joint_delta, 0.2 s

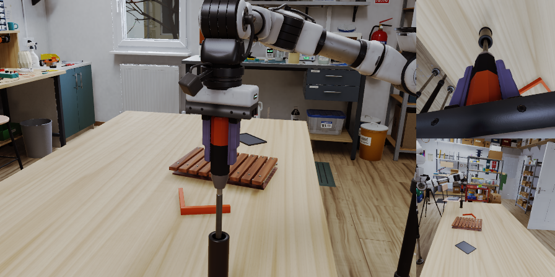R joints -5 106 -92 75 -74 92 4, 676 415 272, 0 0 -100, 97 -23 0, 31. Torso joints 655. Base. Camera 604 1042 494, 14 -95 -29, -99 -15 1

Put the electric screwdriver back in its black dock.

R507486489521487479510469
